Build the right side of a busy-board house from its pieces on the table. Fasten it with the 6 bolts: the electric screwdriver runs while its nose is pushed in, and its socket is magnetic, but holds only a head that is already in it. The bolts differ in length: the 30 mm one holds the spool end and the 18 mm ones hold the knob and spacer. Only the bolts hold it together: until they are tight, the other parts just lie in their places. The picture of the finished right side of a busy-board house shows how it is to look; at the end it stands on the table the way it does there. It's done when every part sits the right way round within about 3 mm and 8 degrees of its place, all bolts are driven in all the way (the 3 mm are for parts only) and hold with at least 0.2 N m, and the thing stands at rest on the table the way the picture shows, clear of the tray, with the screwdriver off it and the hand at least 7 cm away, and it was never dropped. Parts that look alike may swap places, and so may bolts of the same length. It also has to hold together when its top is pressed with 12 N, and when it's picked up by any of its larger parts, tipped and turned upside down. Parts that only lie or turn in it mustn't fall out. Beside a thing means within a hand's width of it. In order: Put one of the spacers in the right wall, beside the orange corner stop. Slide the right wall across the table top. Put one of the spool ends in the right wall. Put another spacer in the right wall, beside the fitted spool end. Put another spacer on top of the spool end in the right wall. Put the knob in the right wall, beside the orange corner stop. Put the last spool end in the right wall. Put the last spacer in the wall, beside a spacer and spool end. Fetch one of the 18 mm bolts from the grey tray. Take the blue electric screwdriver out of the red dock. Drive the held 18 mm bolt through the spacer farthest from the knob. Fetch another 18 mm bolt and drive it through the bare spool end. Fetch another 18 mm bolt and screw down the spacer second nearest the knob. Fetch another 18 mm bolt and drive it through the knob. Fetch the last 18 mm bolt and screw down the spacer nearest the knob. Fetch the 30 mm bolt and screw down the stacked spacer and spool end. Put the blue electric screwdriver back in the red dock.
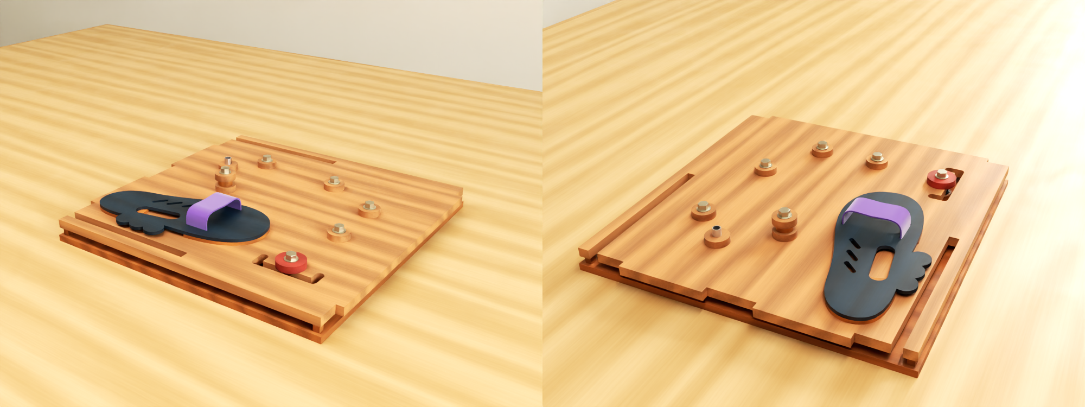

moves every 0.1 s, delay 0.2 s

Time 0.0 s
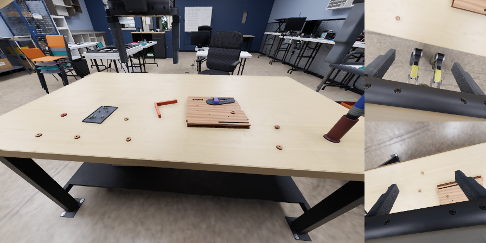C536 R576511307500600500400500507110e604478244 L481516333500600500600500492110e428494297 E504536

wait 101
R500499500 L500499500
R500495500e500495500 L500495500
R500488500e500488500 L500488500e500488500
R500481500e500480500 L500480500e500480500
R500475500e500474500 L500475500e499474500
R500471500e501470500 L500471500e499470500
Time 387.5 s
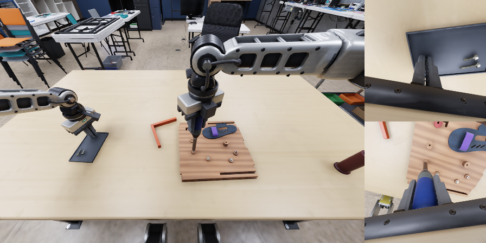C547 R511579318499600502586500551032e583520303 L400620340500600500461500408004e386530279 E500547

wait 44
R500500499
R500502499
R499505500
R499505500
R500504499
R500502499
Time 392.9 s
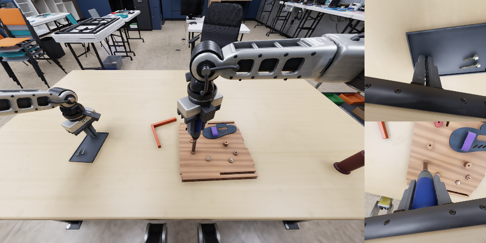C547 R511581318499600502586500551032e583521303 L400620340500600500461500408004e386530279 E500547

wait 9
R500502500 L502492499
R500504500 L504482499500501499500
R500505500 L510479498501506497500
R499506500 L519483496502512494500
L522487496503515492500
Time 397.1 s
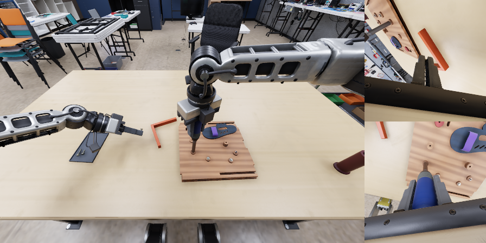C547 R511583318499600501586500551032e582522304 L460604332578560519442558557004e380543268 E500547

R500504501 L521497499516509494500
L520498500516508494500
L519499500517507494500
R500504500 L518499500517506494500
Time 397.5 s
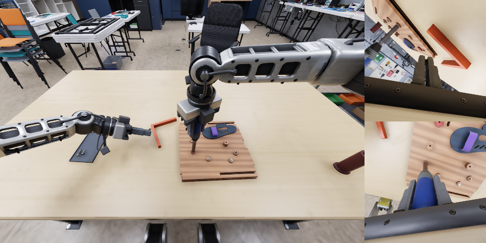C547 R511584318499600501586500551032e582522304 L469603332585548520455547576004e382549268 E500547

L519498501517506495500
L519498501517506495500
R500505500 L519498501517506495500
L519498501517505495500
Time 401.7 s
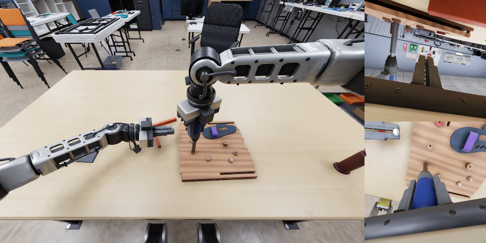C547 R511584318499600502586500551032e582522304 L492601334596519523477501597004e394571269 E500547

hold
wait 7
R500496501
R500478502
R495462505
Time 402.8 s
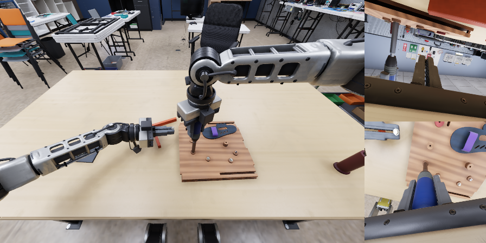C547 R511584318499600502586500551032e582522304 L492601334596519523477501597004e394571269 E500547

R483452512 L500499500501500501500
R472456519
R465466525 L499501500500500500500
R466477525
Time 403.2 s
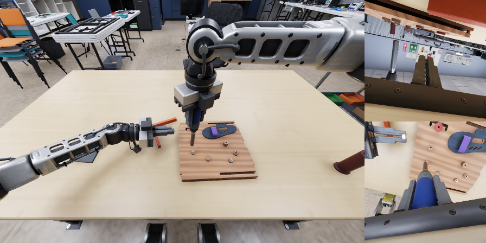C547 R508570320499600502586500551032e579516304 L492601334596519523477501597004e394571269 E500547

R473490521
R483497514
R493500507 L501500500
hold
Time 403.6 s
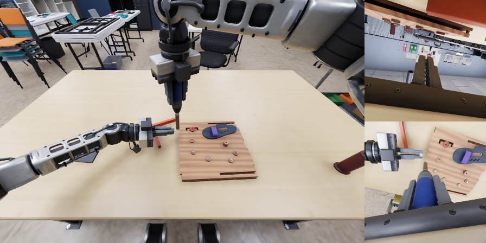C547 R495560330499600501586500551032e563512306 L492601334596519523477501597004e394571269 E500547

hold
hold
hold
hold
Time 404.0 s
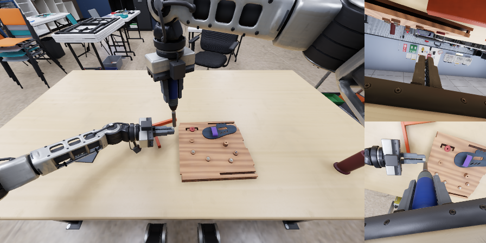C547 R493560332499600502586500551032e561512306 L492601334596519523477501597004e394571269 E500547

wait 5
R499501501
R496505504
R495508505
R496507504
R498504502 L500499500
hold
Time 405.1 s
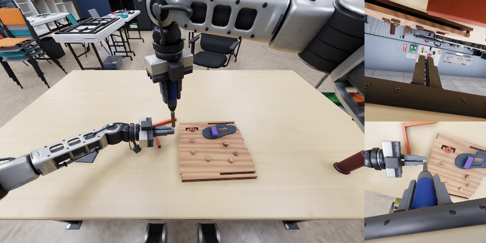C547 R492562333499600501586500551032e560513307 L492601334596519523477501597004e394571269 E500547

R500500500
hold
hold
hold
hold
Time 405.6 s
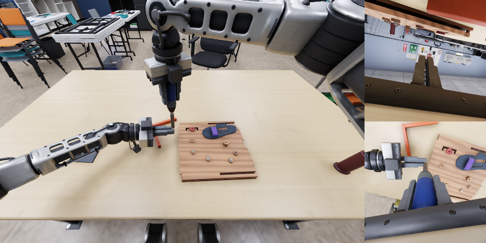C547 R491564333499600502586500551032e559514307 L492601334596519523477501597004e394571269 E500547

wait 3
R500500499
R500501499
R500503499
R500505500
R500507500
R500507500
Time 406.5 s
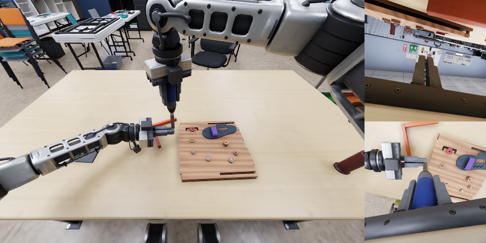C547 R491565333499600502586500551032e559514307 L492601334595519523477501597004e394571269 E500547

hold
hold
hold
hold
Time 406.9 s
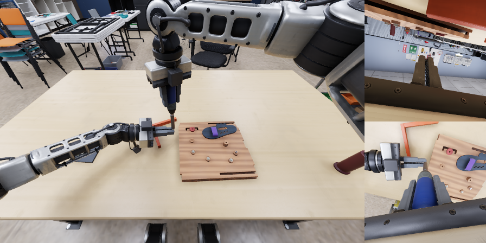C547 R491566333499600502586500551032e559515307 L492601334595520523477501597003e394570269 E500547

hold
hold
hold
hold
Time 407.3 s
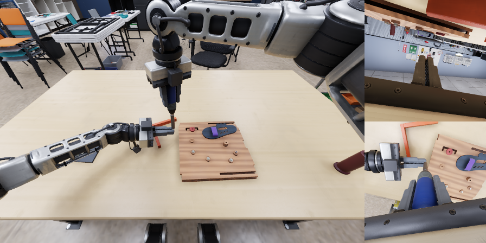C547 R491566333499600502586500550032e559514307 L492601334595520523477501597003e394570269 E500547

hold
hold
hold
hold
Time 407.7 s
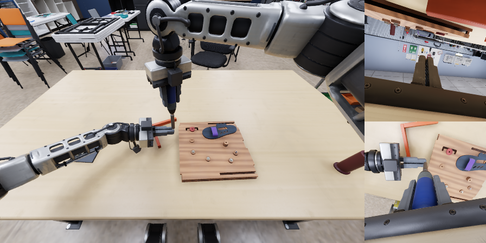C547 R491566333499600502586500550032e559514307 L492601334595520523477501597003e394570269 E500547

hold
R499504499
R499505499
hold
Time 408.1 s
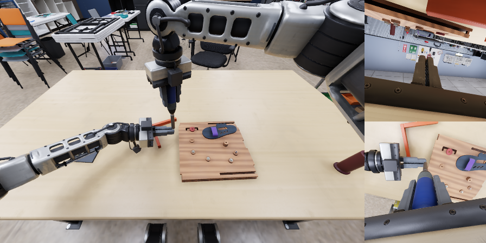C547 R491566333499600502586500550032e559514307 L492601334595520523477501597003e394570269 E500547

hold
hold
hold
hold
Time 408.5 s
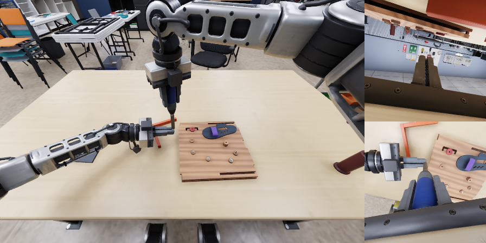C547 R491566333499600502586499550032e559515307 L492601334595520523477501597003e394570269 E500547

hold
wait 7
R499504500
hold
hold
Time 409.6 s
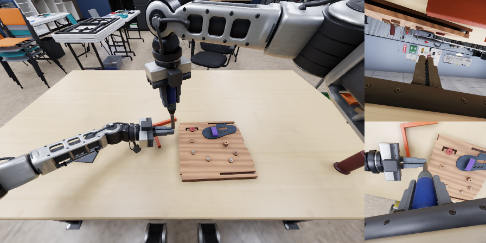C547 R491566333499600502586499550032e559515307 L492601334595520523477501597003e394570269 E500547

R500504499
hold
hold
hold
hold
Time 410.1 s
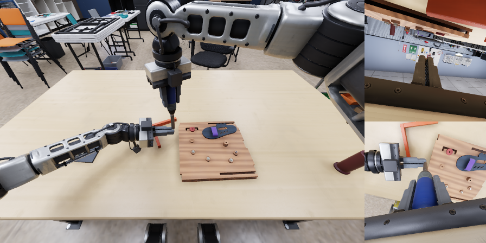C547 R491566334499600502586500551032e559515307 L492601334595520523477501597003e394570269 E500547

hold
hold
hold
hold
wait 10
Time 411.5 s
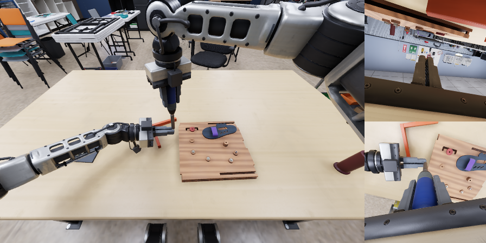C547 R491566334499600502586500551032e559515307 L492601334595520523477501597003e394570269 E500547

hold
hold
hold
hold
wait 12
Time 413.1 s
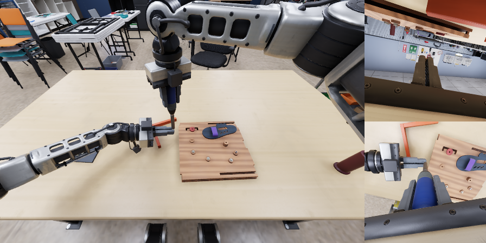C547 R491566334499600502586500551032e559515307 L492601334595520523477501597003e394570269 E500547

hold
hold
hold
hold
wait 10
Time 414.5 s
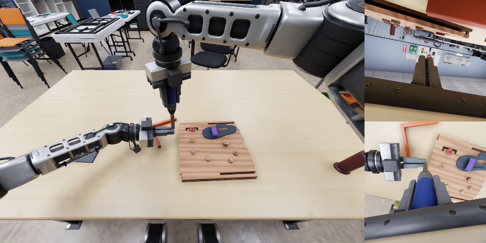C547 R491566334499600502586500551032e559515307 L492601334595520523477501597003e394570269 E500547

hold
hold
hold
hold
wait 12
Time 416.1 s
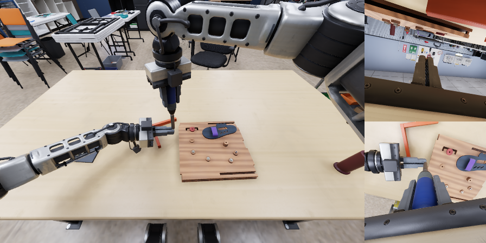C547 R491566334499600502586500551032e559515307 L492601334595520523477501597003e394570269 E500547

hold
hold
hold
hold
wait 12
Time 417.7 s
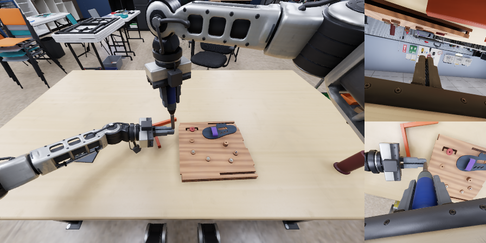C547 R491566334499600502586500551032e559515307 L492601334595520523477501597003e394570269 E500547

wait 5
R500503500
R500501500
R500500499
R500499499
R500499499
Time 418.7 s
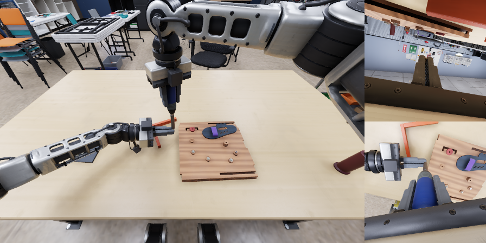C547 R491566334499600502586500551032e559515307 L492601334595520523477501597003e394570269 E500547

hold
hold
hold
hold
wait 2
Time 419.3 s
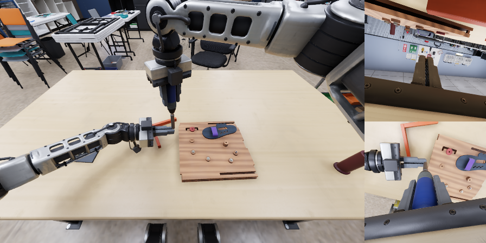C547 R491565334499600502586500551032e559514307 L492601334595519523477501597003e394570269 E500547

hold
hold
hold
hold
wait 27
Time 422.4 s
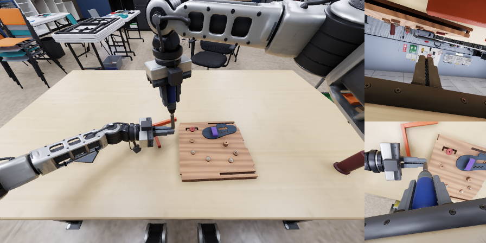C547 R491565333499600502586500551032e559514307 L492601334595519523477501597003e394570269 E500547

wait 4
R500501500
hold
hold
R499499500
R499497500
R499495500
R499493500
R501492499
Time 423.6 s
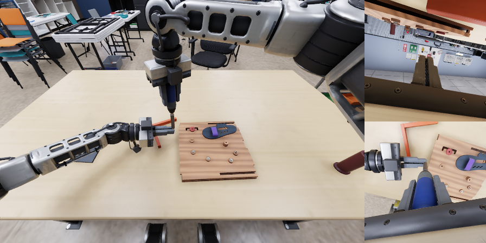C547 R491565334499600502586500551032e559514307 L492600334596519523477500597003e394570269 E500547

R502492498
R503494497
R503495497
R502496497
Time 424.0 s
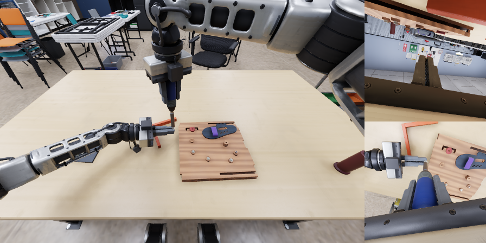C547 R491562333499600502586500551032e559513307 L492600334596519523477501597003e394571269 E500547

hold
hold
hold
hold
R500499500
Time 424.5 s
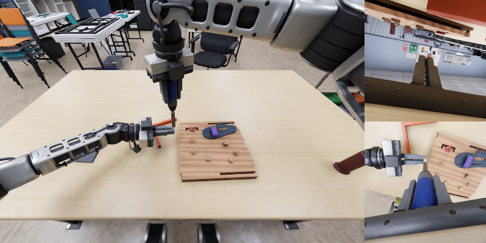C547 R492561332499600502586500551032e560512306 L492601334596519523477501597004e394571269 E500547

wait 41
L500501499501500498500
L501501499502500493500
L501500500502500489500
L501500501503500487500
L501500501503500489500e511515494
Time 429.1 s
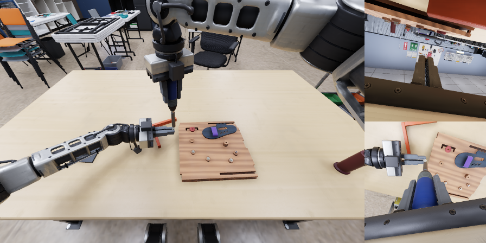C547 R492561332499600502586500551032e560512306 L492601333596515523477500597004e395573267 E500547

hold
L500499500
hold
hold
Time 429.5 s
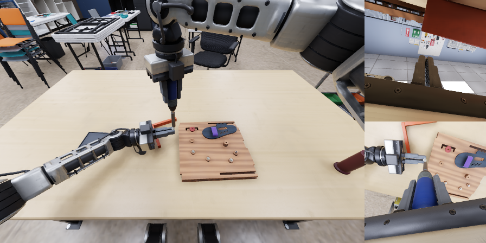C547 R492561332499600502586500551032e560512306 L492601334597500523477500597004e399579265 E500547

hold
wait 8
R499502502
R498506504
R497508504
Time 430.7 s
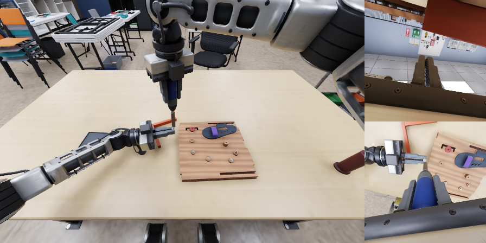C547 R492561332499600502586500551032e560512306 L492601334597500523477500597004e399579265 E500547

R498506502
R499503500
hold
hold
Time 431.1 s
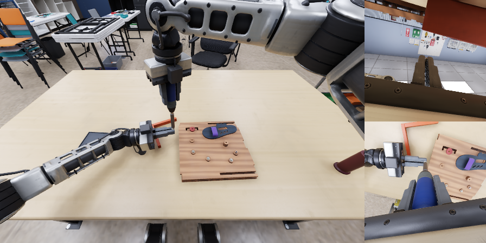C547 R491564333499600502586500551032e559514307 L492601334597500523477500597004e399579265 E500547

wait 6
R501501501
R501503501
R500504500
R500504500
R499505500
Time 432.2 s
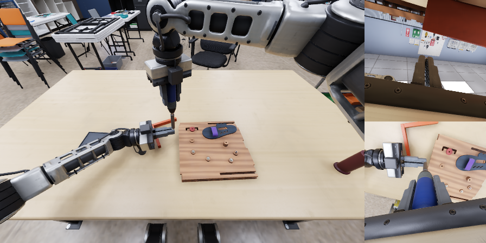C547 R491565334499600502586500551032e559514307 L492601334597500523477500597004e399579265 E500547

R499506500 L501497500500500499500
L501497500
R500504499
hold
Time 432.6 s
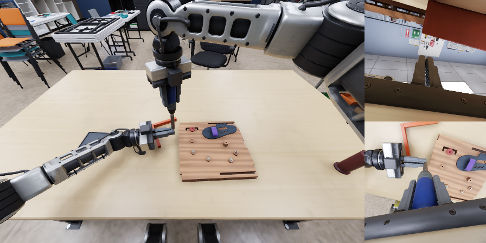C547 R491566334499600501586500551032e559515307 L492601334597501523477501597004e399579265 E500547

hold
hold
hold
hold
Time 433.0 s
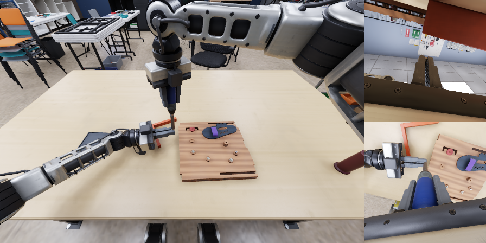C547 R491566333499600502586500551031e559515307 L492601334597501523477501597004e399579265 E500547

hold
hold
hold
hold
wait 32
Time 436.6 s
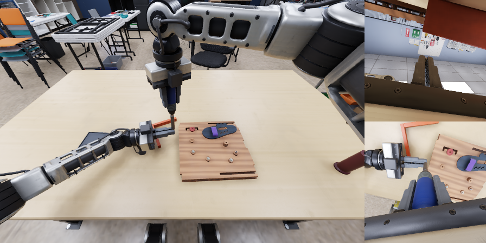C547 R491567334499600502586500551032e559515307 L492601334597500523477501597004e399579265 E500547

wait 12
L500499500500500499514
R500500500 L500499500500500499511
R500497500
hold
hold
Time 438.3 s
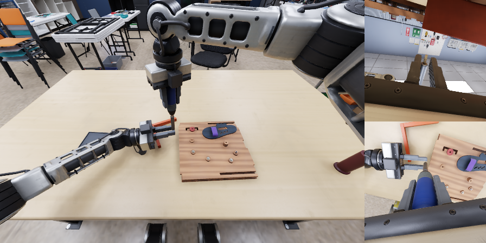C547 R491567334499600502586500551032e559515307 L492600334597499523477501597015e399579265 E500547

R500498500
hold
R502492501 L491500497500500501500
R506485503 L480500495
R518488511 L468502492505500508500
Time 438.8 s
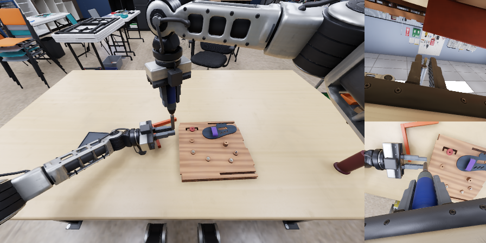C547 R491566334499600502586500551032e559515307 L492601334597499523477501597015e399579265 E500547

R532500520 L459505491511501517500
R541513525 L456506493514503523500
R541522524 L457505495515505526500
R531525518 L458504495516507528500
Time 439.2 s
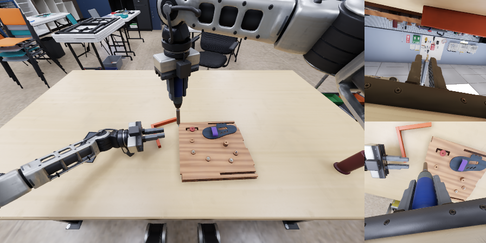C547 R499563338499600502586500551032e564514307 L480602331597510523478490597015e391573260 E500547

R518523511 L457503495516508528500
R508515505 L457503496515510527500
L458503496514512527500
L458503496512514527500
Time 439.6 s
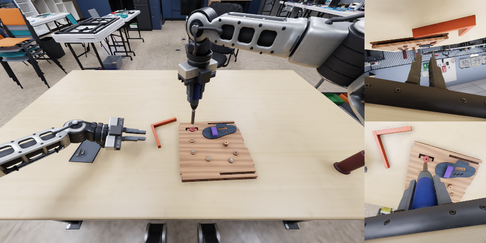C547 R512573346499600501586500551032e573520306 L461603328588543521496463593015e380557257 E500547

L456503497511515527500
L455503498510517526500
L455503497508518526500
L454503496507519526500
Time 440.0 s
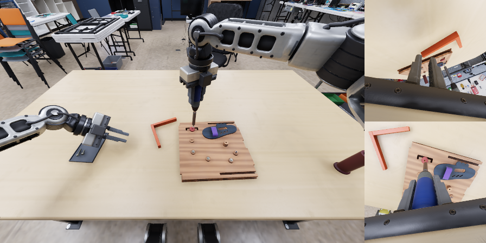C547 R512574347499600502586500551032e573520306 L443605327569571516531451581015e376547255 E500547

L453503497506520526500
L454502497504521525500
L455502498501521525500
L455503499499522524500
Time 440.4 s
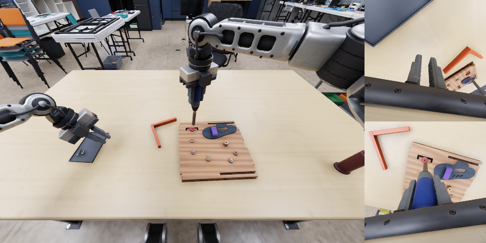C547 R512574347499600502586500551032e573520306 L423606325541591510569462562015e375543254 E500547

L455505501498522522500
L462508502498516517500e502498507
L473510501499509510500
L486507500
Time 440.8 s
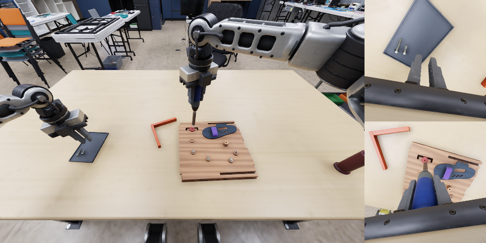C547 R512574347499600502586500551032e573520306 L404607325509600502593491535015e375542257 E500547

L495504499500501501500
L499501500
hold
hold
